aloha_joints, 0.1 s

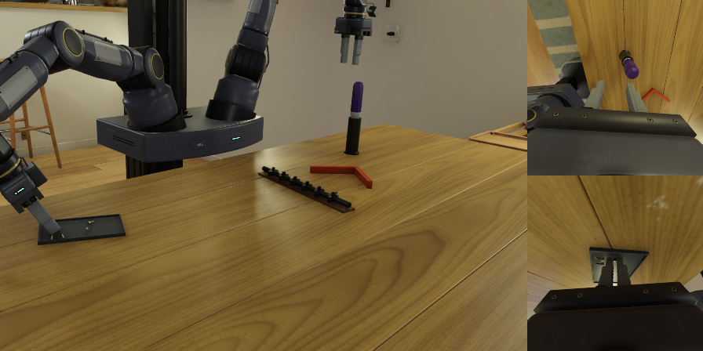R joints 59 61 9 32 3 92 -135, 414 -620 18, 10 49 -86, -98 19 0, 6. L joints -33 1 -41 97 -20 80 -105, 372 337 283, -1 -1 -100, 98 -18 -1, 38. Torso joints 455. Base. Camera 1264 -976 397, -65 70 -30, 72 69 5
[-0.580, 0.020, -0.718, 1.701, -0.341, 1.390, -1.834, 0.35, 1.034, 1.060, 0.149, 0.567, 0.047, 1.602, -2.352, 0.06, 0.455, 0.000, 0.000, 0.000]

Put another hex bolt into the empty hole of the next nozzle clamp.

[-0.580, 0.021, -0.718, 1.701, -0.341, 1.390, -1.834, 0.35, 1.033, 1.058, 0.148, 0.571, 0.047, 1.599, -2.352, 0.00, 0.455, 0.000, 0.000, 0.000]
